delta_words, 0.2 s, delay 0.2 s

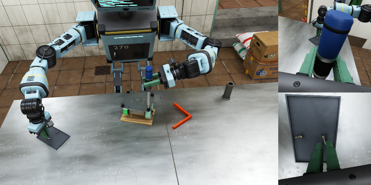R -498 911 692, 0 100 0, -28 0 -96, 8. L 12 647 776, -96 25 -10, -10 1 99, 31. Base. Camera 948, -2 67 74, 100 3 0

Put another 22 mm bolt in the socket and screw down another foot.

R down 15 open 1 L down 2 away 1 tipaway 0 close 31
